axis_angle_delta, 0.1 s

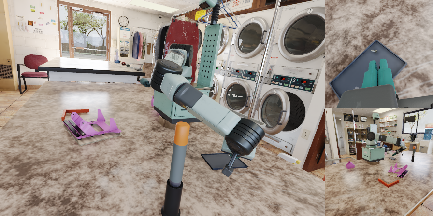R -14 429 53, -58 -53 -62, -66 75 -2, 6. Camera 500 835 371, -42 -86 -28, -91 41 10

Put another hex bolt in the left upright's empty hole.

position: 4.5 -1.0 2.2; rotation: 0.04 -0.67 -0.74 10.1; gripper: 0.0
